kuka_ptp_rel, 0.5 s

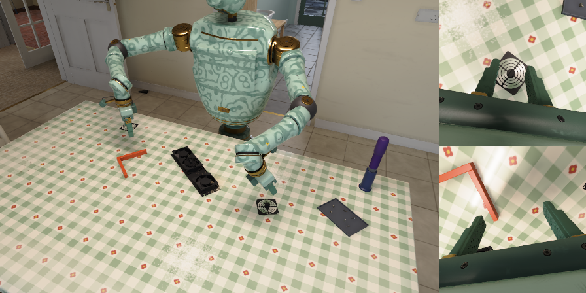R joints 78 64 -84 110 107 -97 117, 445 -327 111, 0 0 -100, -67 -75 0, 88. L joints 75 32 -75 60 124 -145 46, 517 342 91, -40 31 -87, 62 79 0, 39. Torso joints 304. Base. Camera 1301 505 821, -74 -34 -58, -42 91 1

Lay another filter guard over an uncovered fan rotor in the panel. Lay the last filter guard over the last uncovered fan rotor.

R: PTP_REL {A1 -3.89, A2 7.97, A3 0.94, A4 5.02, A5 -2.70, A6 3.85, A7 -15.79}
R: GRIP(33.7)
L: PTP_REL {A1 -5.08, A2 4.79, A3 7.81, A4 9.16, A5 -9.36, A6 7.46, A7 -10.70}
L: GRIP(25.7)
